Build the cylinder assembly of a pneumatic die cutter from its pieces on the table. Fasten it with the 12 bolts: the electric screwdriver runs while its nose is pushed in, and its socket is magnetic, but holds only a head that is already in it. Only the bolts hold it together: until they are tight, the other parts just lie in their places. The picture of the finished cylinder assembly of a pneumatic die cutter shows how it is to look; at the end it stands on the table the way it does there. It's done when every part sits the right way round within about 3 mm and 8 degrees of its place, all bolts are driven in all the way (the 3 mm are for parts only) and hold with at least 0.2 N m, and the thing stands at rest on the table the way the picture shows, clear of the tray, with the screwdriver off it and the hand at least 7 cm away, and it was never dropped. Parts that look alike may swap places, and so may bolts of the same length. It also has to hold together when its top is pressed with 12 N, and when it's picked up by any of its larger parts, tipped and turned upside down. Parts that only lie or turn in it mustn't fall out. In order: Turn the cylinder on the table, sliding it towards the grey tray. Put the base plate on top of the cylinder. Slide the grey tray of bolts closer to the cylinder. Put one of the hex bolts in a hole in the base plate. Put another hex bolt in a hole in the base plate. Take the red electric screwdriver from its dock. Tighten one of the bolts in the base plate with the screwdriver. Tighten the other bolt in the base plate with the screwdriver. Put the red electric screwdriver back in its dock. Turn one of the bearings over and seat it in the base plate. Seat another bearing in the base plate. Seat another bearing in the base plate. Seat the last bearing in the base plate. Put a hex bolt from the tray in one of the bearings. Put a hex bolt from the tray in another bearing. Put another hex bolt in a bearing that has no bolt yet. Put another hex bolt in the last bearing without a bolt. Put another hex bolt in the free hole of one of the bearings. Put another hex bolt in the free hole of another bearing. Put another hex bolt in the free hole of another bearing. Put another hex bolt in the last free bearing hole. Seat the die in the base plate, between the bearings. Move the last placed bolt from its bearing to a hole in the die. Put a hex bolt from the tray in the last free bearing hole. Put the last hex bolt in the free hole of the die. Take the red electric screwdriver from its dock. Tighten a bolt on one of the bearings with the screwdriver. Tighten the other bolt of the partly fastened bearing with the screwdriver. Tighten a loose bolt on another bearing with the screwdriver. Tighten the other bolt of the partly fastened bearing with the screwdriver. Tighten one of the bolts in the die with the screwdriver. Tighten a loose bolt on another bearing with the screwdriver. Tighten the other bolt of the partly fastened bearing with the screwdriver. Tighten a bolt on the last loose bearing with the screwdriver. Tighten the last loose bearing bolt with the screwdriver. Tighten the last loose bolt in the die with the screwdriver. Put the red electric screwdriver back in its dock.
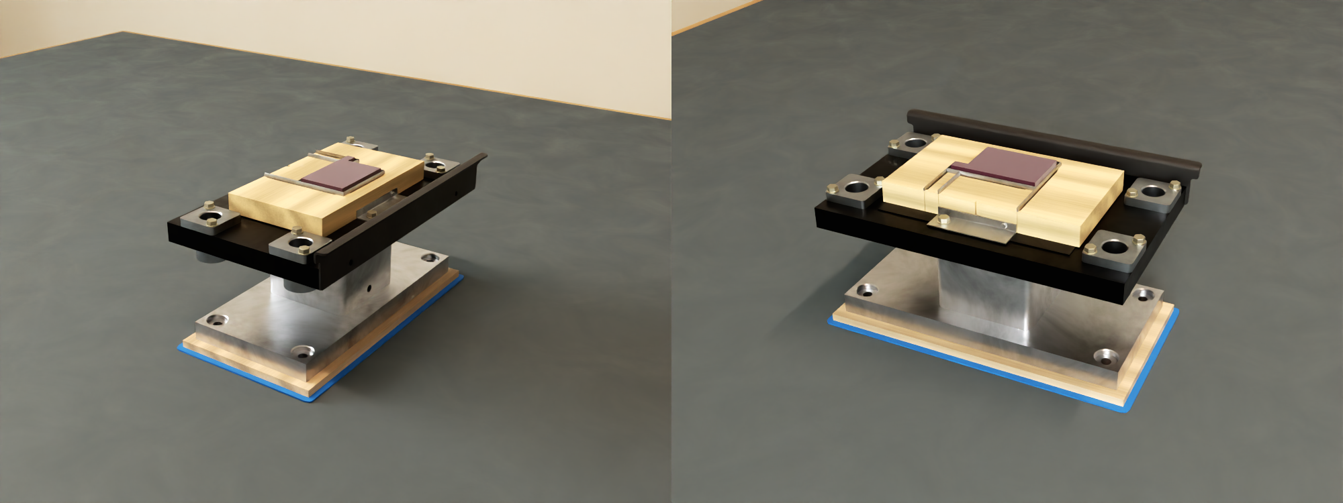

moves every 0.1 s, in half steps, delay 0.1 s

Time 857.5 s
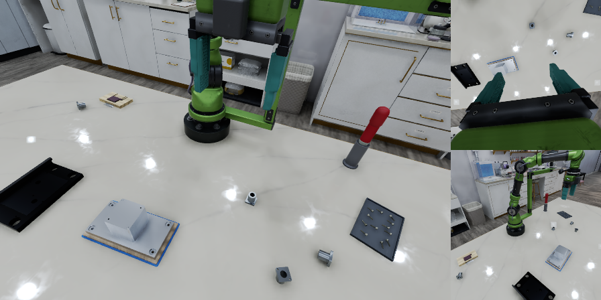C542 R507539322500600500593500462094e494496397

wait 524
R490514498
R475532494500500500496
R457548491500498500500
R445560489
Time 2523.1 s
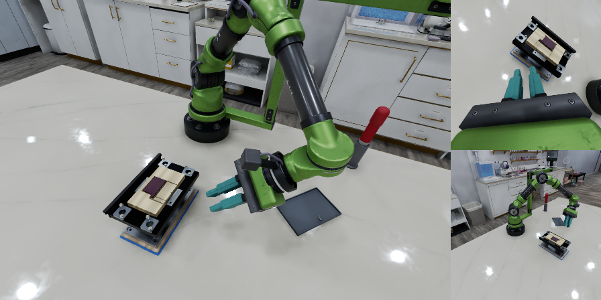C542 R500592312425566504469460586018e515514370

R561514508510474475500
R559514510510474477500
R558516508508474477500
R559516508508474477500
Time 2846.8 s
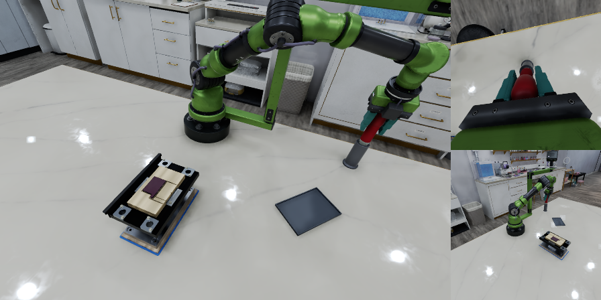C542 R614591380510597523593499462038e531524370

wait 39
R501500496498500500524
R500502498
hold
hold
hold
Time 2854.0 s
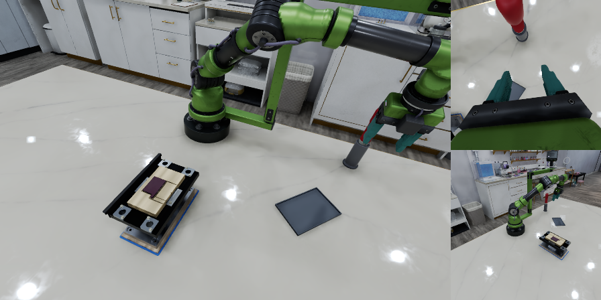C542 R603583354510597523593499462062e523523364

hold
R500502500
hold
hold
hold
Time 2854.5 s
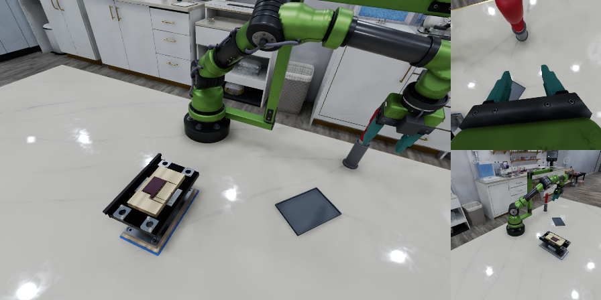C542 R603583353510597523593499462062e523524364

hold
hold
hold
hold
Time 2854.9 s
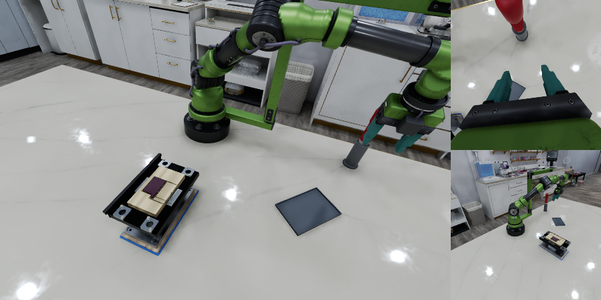C542 R603583353510597523593499462062e523524364

hold
hold
hold
hold
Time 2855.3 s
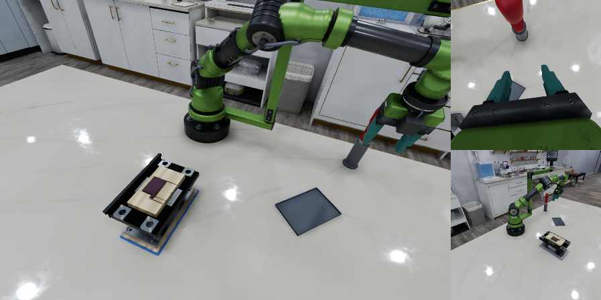C542 R603583353510597523593499462062e523524364

done
